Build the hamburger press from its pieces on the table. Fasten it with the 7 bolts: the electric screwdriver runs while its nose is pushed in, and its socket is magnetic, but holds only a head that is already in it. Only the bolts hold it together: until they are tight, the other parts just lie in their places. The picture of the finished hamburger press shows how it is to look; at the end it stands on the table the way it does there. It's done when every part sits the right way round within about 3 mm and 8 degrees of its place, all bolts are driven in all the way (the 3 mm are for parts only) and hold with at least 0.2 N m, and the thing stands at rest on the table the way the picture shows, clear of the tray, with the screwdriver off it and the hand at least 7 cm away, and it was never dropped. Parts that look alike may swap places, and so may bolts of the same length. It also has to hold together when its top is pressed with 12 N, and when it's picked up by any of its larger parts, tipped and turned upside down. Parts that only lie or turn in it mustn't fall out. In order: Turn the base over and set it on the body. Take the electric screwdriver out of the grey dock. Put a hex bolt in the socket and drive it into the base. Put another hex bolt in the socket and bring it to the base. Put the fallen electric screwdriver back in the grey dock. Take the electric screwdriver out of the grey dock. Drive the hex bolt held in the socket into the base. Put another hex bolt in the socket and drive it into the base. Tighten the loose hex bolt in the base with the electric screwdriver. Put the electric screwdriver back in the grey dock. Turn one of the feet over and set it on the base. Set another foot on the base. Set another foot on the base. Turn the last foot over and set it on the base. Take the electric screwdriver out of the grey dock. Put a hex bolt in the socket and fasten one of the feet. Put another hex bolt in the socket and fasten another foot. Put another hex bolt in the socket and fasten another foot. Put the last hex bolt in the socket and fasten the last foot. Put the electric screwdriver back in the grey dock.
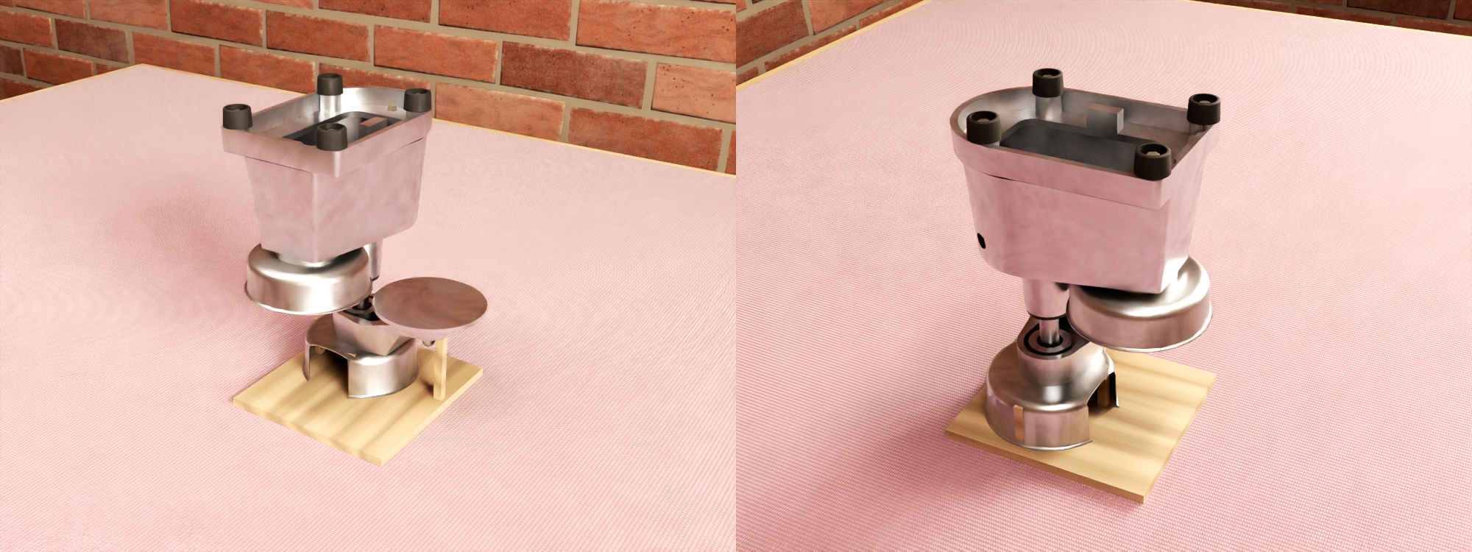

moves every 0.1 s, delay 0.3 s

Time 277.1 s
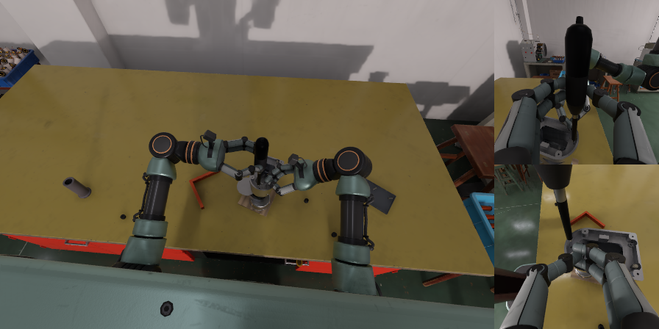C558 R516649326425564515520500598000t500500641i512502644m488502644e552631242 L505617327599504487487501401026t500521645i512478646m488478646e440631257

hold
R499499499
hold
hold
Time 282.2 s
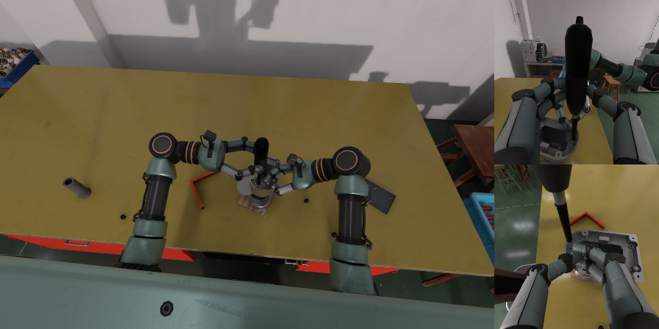C558 R516649327425564515520500598000t500500641i512502644m488502644e551631242 L505617327599504487487501401026t500521645i512478646m488478646e440631256

hold
hold
hold
hold
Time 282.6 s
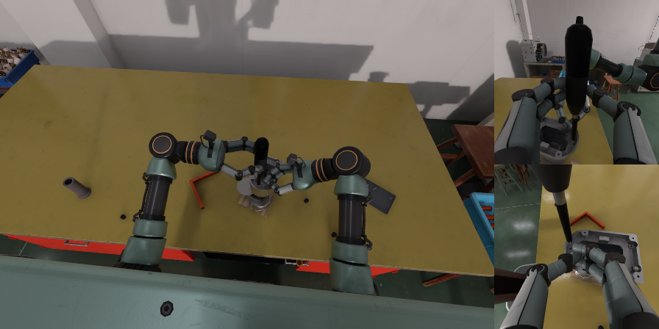C558 R516649327425564515520500598000t500500641i512502644m488502644e551631242 L505617327599504487487501401026t500521645i512478646m488478646e440631256

hold
hold
hold
hold
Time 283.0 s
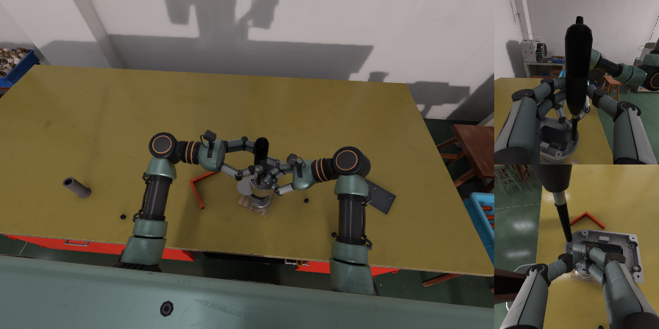C558 R516649326425564515520500598000t500500641i512502644m488502644e551631242 L505617327599504487487501401026t500521645i512478646m488478646e440631256

hold
hold
hold
hold
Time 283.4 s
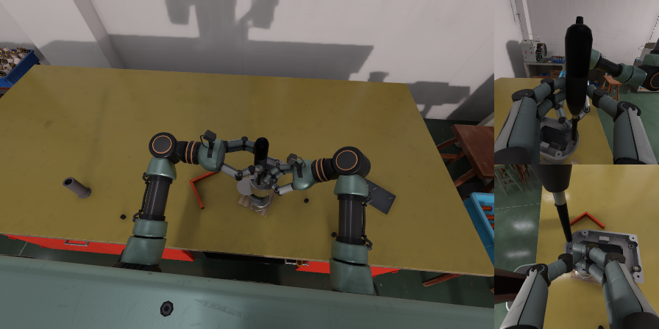C558 R516649327425564515520500598000t500500641i512502644m488502644e551631242 L505617327599504487487501401026t500521645i512478646m488478646e440631256

hold
hold
hold
hold
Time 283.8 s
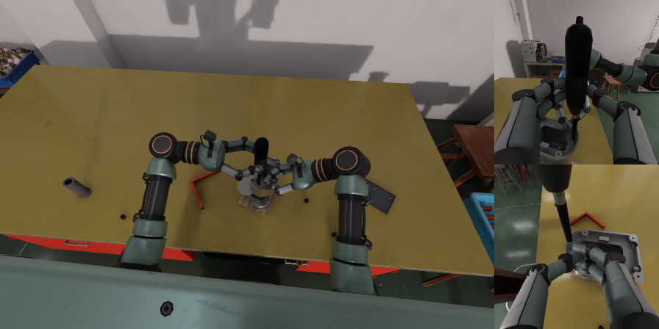C558 R516649327425564515520500598000t500500641i512502644m488502644e551631242 L505617327599504487487501401026t500521645i512478646m488478646e440631256

hold
R501498499
R502497499
R505496500
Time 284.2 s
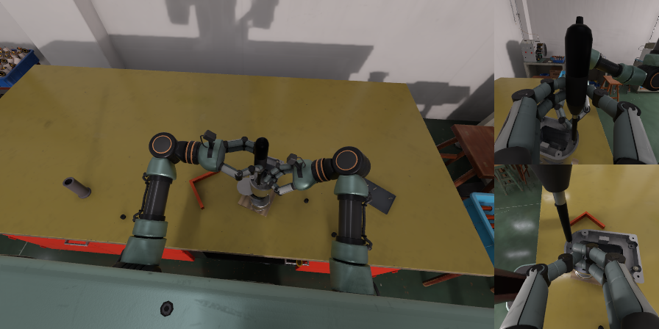C558 R516649326425564515520500598000t500500641i512502644m488502644e551631242 L505617327599504487487501401026t500521645i512478646m488478646e440631256

R508496500
R512496500
R515498500
R514500499
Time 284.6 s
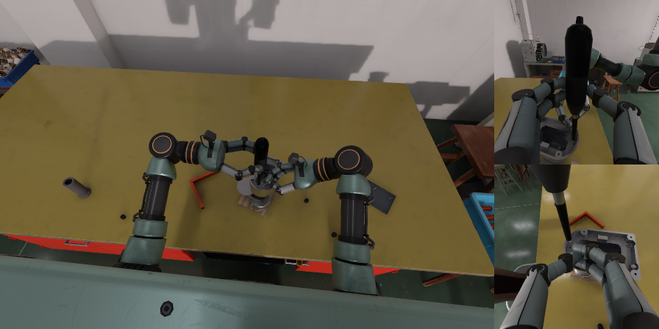C558 R518648327425564515520500598000t500500641i512502644m488502644e553631243 L505617327599504487487501401026t500521645i512478646m488478646e440631256

R511503499
R506506498
R502507498
R500507499
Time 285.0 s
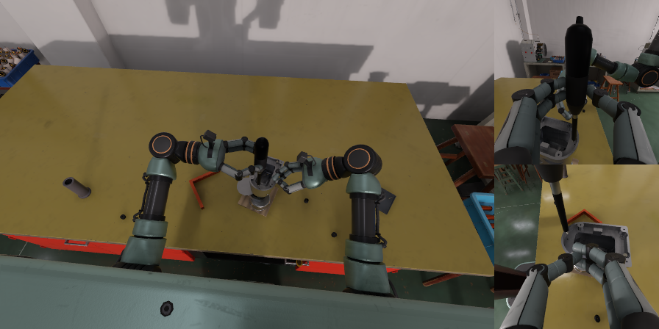C558 R523648327425564515520500598000t500500641i512502644m488502644e560631243 L505617327599504487487501401026t500521645i512478646m488478646e440631256

R499505500
R498503500
R497501499
hold
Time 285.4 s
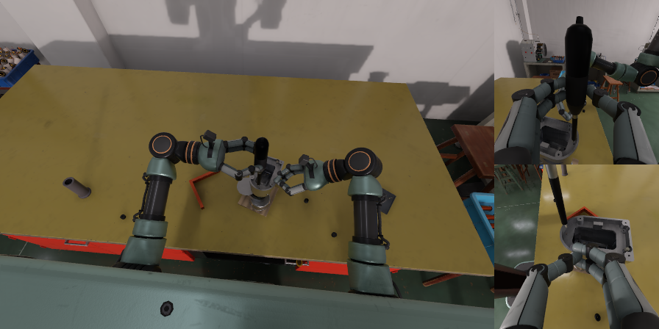C558 R524651327424564515520500598000t500500641i512502644m488502644e560631242 L505617327599504487487501401026t500521645i512478646m488478646e440631257

R498499499
R498499500
R498499500
R498499500t500511494m500490495
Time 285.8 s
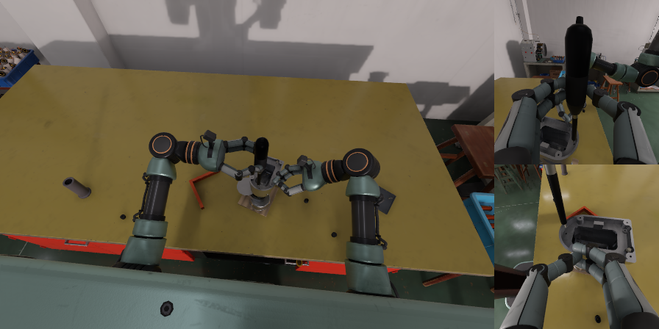C558 R523652327425564515520500598000t500500641i512502644m488502644e559631242 L505617327599504487487501401026t500521645i512478646m488478646e440631256

hold
Ri500491496
hold
R500499499i500491495m500492496
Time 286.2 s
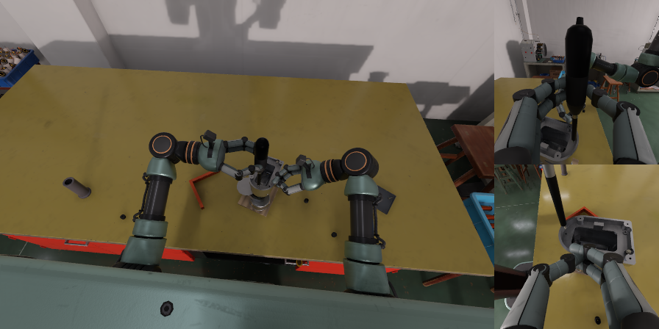C558 R522651328424564515520500598000t500504639i512498642m488496641e559631242 L505617327599504487487501401023t500520645i512480646m488480646e440631256

Rt500509494i500492496
Ri500492496
Rt500509495
Rt500509495i500492496m500492496
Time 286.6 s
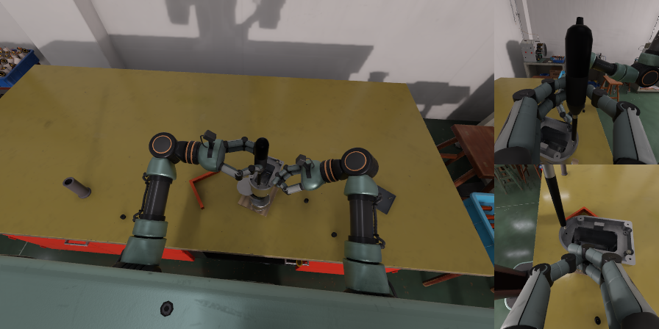C558 R522651328425564515520500598000t500505639i512496641m488496641e559631242 L505617327599504487487501401023t500520645i512480646m488480646e440631256

Rt500497503i500502502m500502502
Rt500488507i500509505m500509505
hold
hold
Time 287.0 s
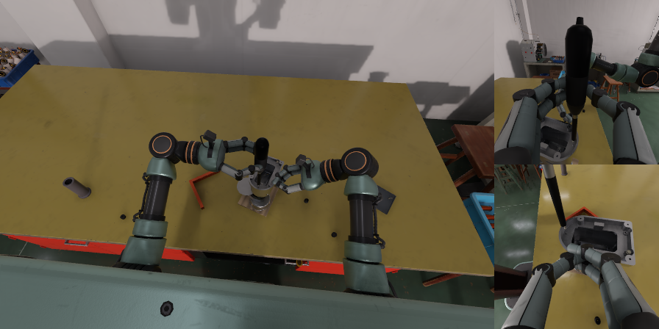C558 R522651328425564515520500598000t500506639i512496643m488496643e558631242 L505617327599504487487501401023t500520645i512480646m488480646e440631256

hold
hold
hold
hold
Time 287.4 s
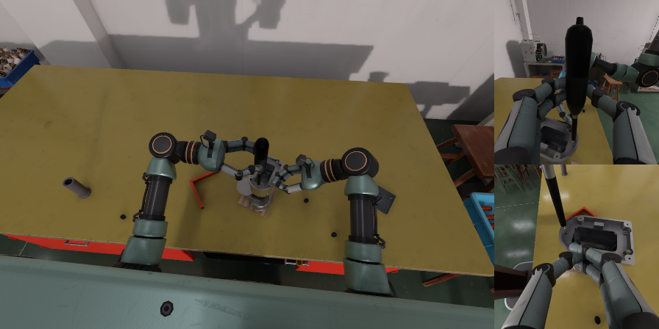C558 R522651328425564515520500598000t500505640i512498644m488498643e559631243 L505617327599504487487501401023t500520645i512480646m488480646e440631257

hold
hold
Rt500491505m500507504
hold
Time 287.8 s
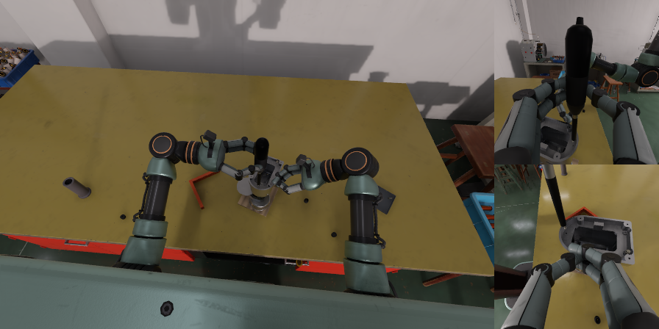C558 R522651328425564515520500598000t500505641i512497643m488497643e559631243 L505617327599504487487501401023t500520645i512480646m488480646e440631257

Rt500490505
hold
hold
hold
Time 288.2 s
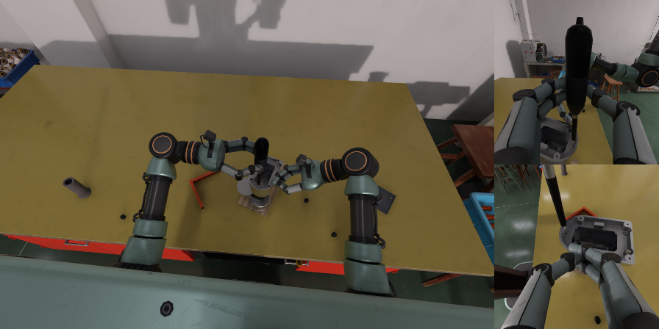C558 R522651328425564515520500598000t500504641i512497643m488497643e559631243 L505617327599504487487501401023t500520645i512480646m488480646e440631257

hold
hold
hold
hold
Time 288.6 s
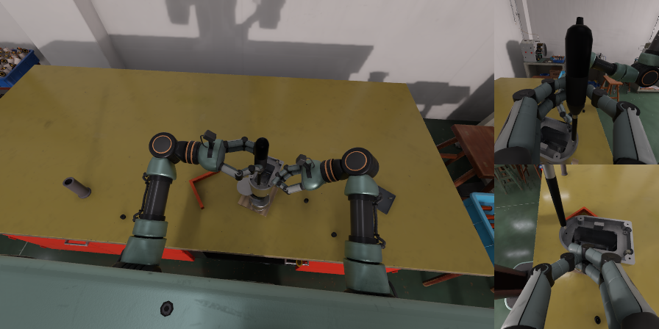C558 R522651328425564515520500598000t500504641i512497643m488497643e559631243 L505617327599504487487501401023t500520645i512480646m488480646e440631257

Rt500491505
hold
hold
hold
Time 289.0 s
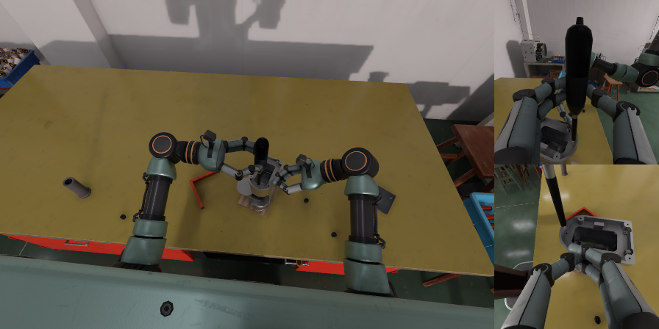C558 R522651328425564515520500598000t500504641i512497643m488496643e559631243 L505617327599504487487501401023t500520645i512480646m488480646e440631257

hold
hold
hold
hold
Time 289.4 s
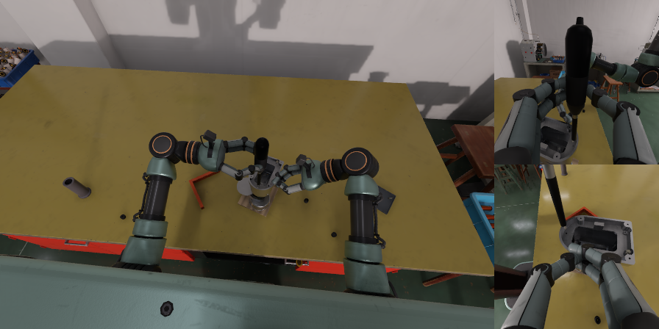C558 R522651328425564515520500598000t500504641i512497643m488497643e559631243 L505617327599504487487501401023t500520645i512480646m488480646e440631257

hold
hold
hold
hold
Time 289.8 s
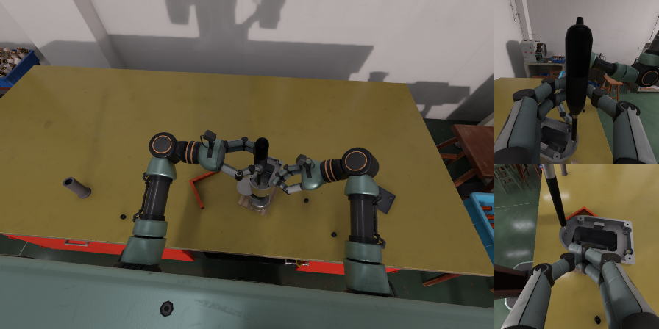C558 R522651328425564515520500598000t500504641i512497643m488497643e559631243 L505617327599504487487501401023t500520645i512480646m488480646e440631257

hold
hold
hold
hold
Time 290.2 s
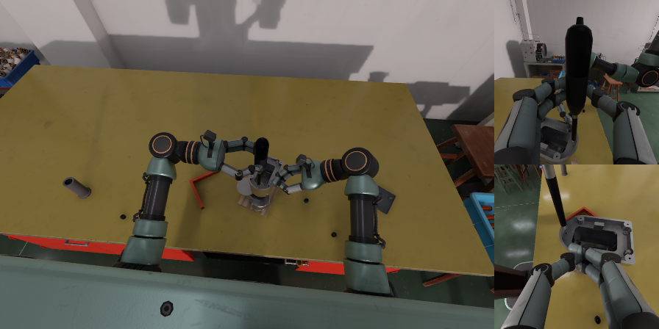C558 R522651328425564515520500598000t500504641i512497643m488497643e559631243 L505617327599504487487501401023t500520645i512480646m488480646e440631257

hold
hold
hold
hold
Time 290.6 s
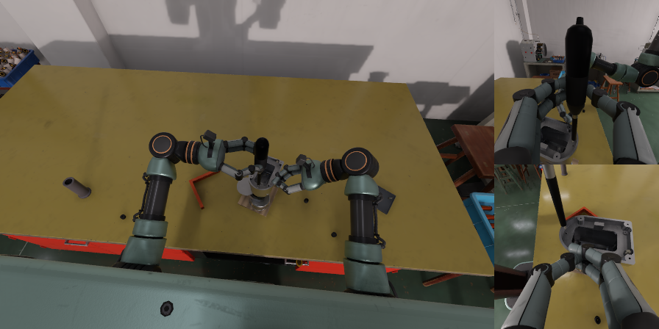C558 R522651328425564515520500598000t500504641i512497643m488497643e559631243 L505617327599504487487501401023t500520645i512480646m488480646e440631257

hold
hold
hold
hold
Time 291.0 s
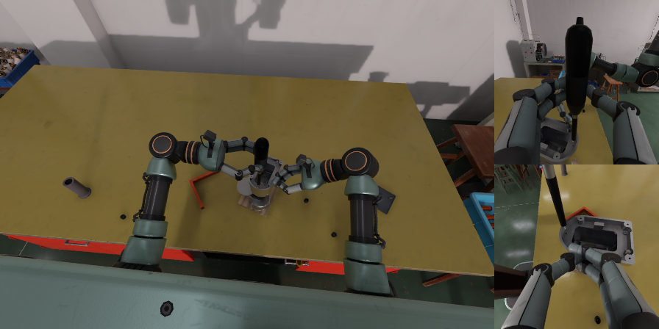C558 R522651328425564515520500598000t500504641i512497643m488497643e559631243 L505617327599504487487501401023t500520645i512480646m488480646e440631257

hold
hold
hold
hold
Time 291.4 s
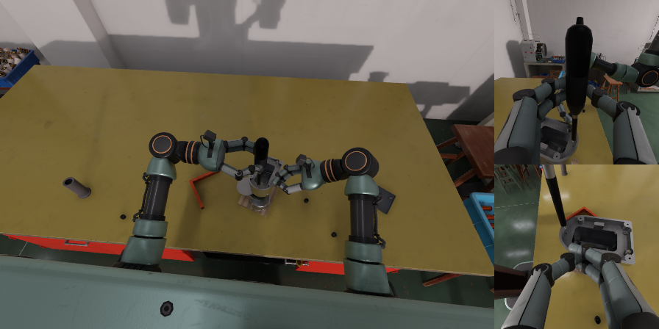C558 R522651328425564515520500598000t500504641i512497643m488497643e559631243 L505617327599504487487501401023t500520645i512480646m488480646e440631257

hold
hold
hold
hold
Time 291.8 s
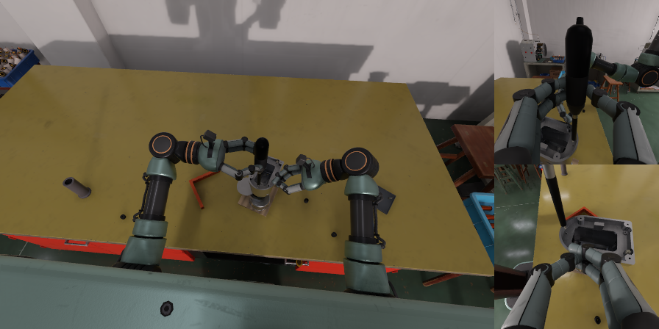C558 R522651328425564515520500598000t500504641i512497643m488497643e559631243 L505617327599504487487501401023t500520645i512480646m488480646e440631257

hold
hold
hold
hold
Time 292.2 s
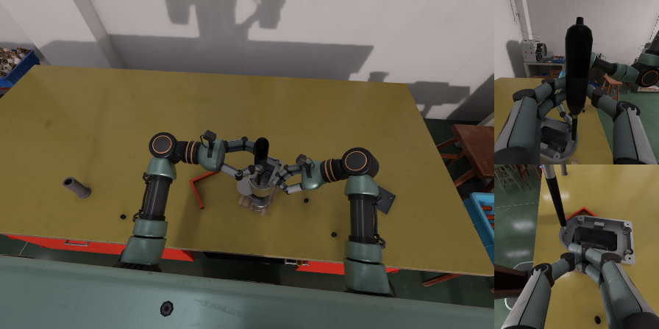C558 R522651328425564515520500598000t500504641i512497643m488497643e559631243 L505617327599504487487501401023t500520645i512480646m488480646e440631257

hold
hold
hold
hold
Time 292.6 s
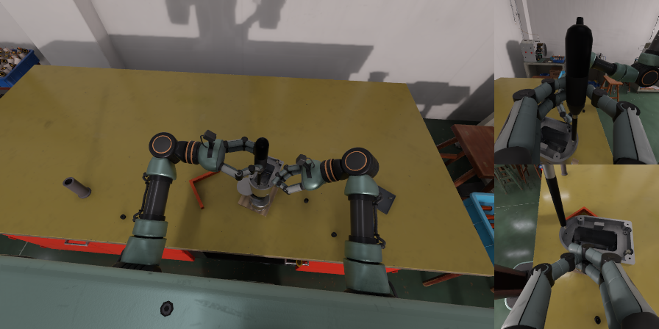C558 R522651328425564515520500598000t500504641i512497643m488497643e559631243 L505617327599504487487501401023t500520645i512480646m488480646e440631257

hold
hold
hold
hold
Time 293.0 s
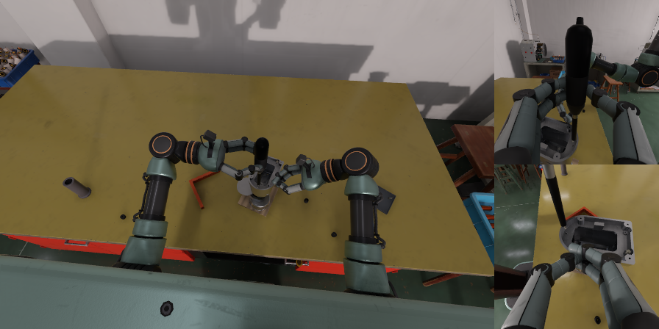C558 R522651328425564515520500598000t500504641i512497643m488497643e559631243 L505617327599504487487501401023t500520645i512480646m488480646e440631257

R500499499
R502499498
R504500498
R506499500t500491504i500508504m500508504
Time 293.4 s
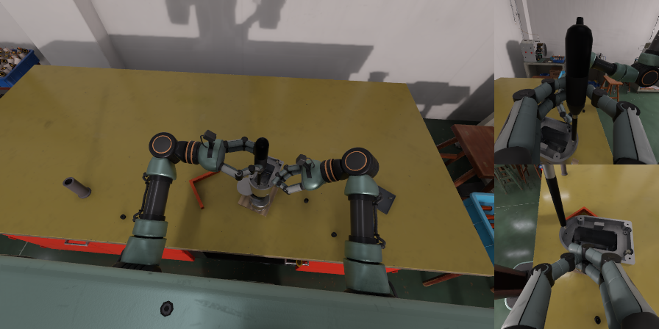C558 R522651328425564515520500598000t500504641i512497643m488497643e559631243 L505617327599504487487501401023t500520645i512480646m488480646e440631257

R506499503t500488504i500511504m500511504
R506499506t500487504i500512504m500513504
R504500506t500482504i500516503m500515503
R503499505t500486505i500514504m500514504
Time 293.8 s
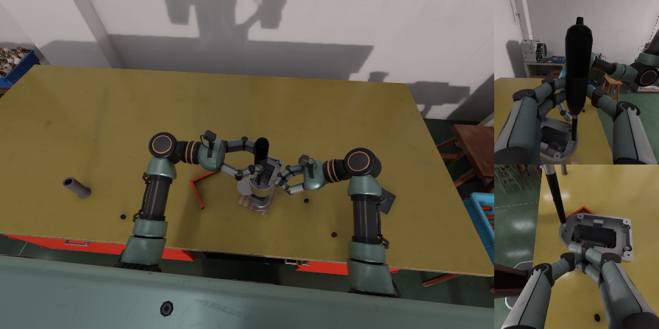C558 R524651328424564515520500598000t500504641i512497643m488496643e561631243 L505617327599504487487501401023t500520645i512480646m488480646e440631257

R501499503t500482506i500518505m500517505
Rt500483506m500517505
R500499499t500482506i500516505
hold
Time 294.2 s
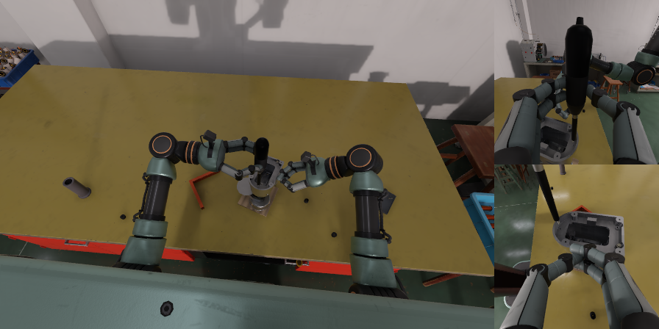C558 R526651330424564515520500598000t500502639i512499642m488499642e563631245 L505617327599504487487501401023t500520645i512480646m488480646e440631256

hold
Rt500497501
hold
hold
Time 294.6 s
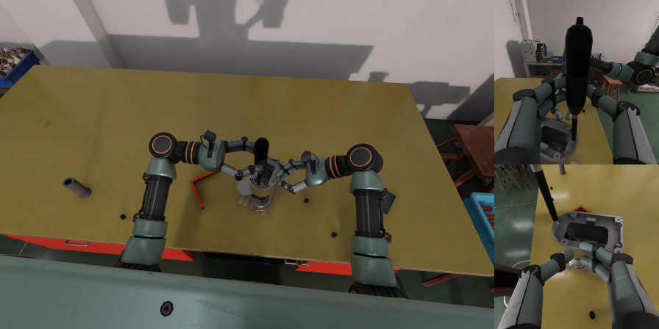C558 R526651330424564515520500598013t500485645i512514646m488514646e563631245 L505617327599504487487501401023t500520645i512480646m488480646e440631256

hold
hold
hold
hold
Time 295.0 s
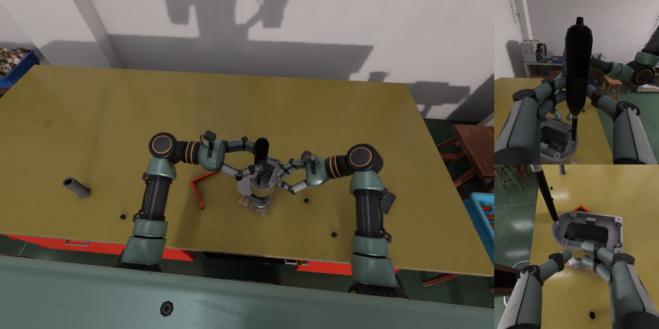C558 R526651330425564515520500598014t500484645i512515647m488515647e563631245 L505617327599504487487501401023t500520645i512480646m488480646e440631256

Li500519493
hold
hold
hold
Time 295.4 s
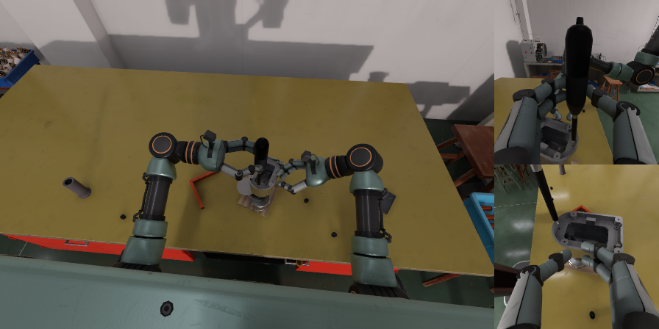C558 R526652330425564515520500598014t500484645i512515647m488515647e563631245 L505617327599504487487501401023t500520645i512480646m488480646e440631256

hold
hold
hold
hold
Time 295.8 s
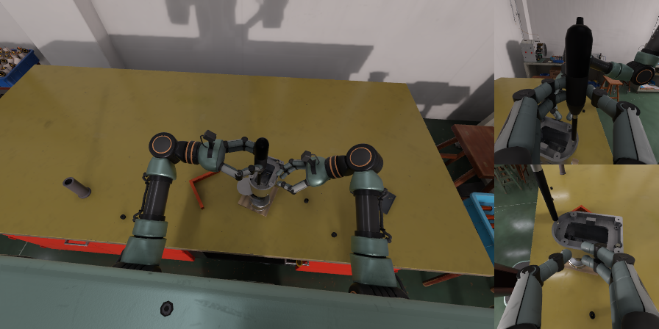C558 R526652330425564515520500598014t500484645i512515647m488515647e563631245 L505617327599504487487501401023t500520645i512480646m488480646e440631256

hold
hold
hold
hold
